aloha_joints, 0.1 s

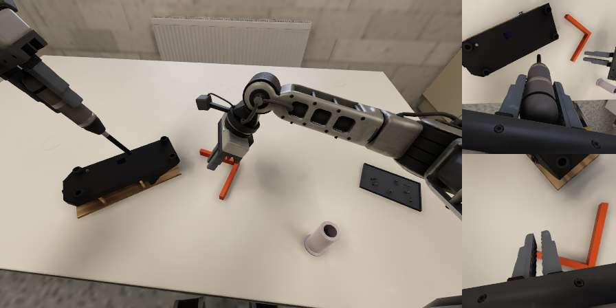R joints 62 29 -71 101 -99 72 -21, 416 6 107, -4 49 -87, 100 -6 -8, 9. L joints 81 59 -58 99 -75 100 32, 436 249 287, 1 -35 -94, -20 -92 34, 35. Torso joints 385. Base. Head -6 50. Camera 117 -8 493, 64 -7 -77, -10 -99 0
[1.416, 1.037, -1.017, 1.735, -1.309, 1.751, 0.552, 0.32, 1.075, 0.507, -1.241, 1.757, -1.732, 1.260, -0.367, 0.08, 0.385, 0.000, 0.000, 0.000, -0.104, 0.873]

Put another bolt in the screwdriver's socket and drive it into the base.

[1.395, 1.029, -1.012, 1.777, -1.268, 1.680, 0.779, 0.23, 1.058, 0.651, -1.222, 1.836, -1.683, 1.297, -0.409, 0.09, 0.385, 0.000, 0.000, 0.000, -0.104, 0.873]
